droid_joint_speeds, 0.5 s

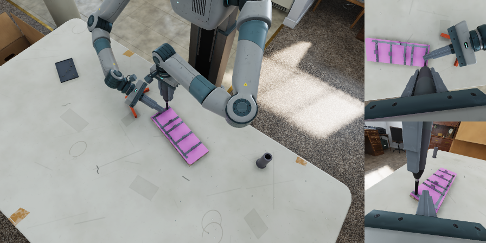R joints 38 28 -67 97 -82 52 -65, 454 79 47, -23 84 -49, 97 26 0, 0. L joints 70 30 -86 130 -107 96 -82, 417 91 139, -1 0 -100, 0 -100 0, 37. Torso joints 750. Base. Camera 890 501 1056, -39 -26 -88, -60 80 3

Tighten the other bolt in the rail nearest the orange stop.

[0.00, 0.00, 0.00, 0.00, 0.00, 0.00, -0.01, 1.00, 0.00, 0.00, 0.00, -0.01, 0.00, 0.00, -0.01, 1.00, 0.000, 0.000, 0.000, 0.000]
